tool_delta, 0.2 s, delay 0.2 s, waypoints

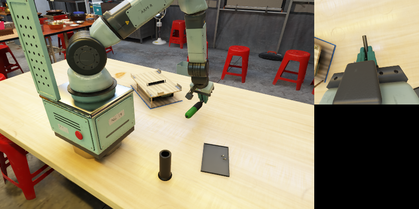R 223 505 889, 27 88 39, 83 0 -56, 11. Camera 579, 0 51 86, 100 1 0

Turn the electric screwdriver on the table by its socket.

R490499466491480518489
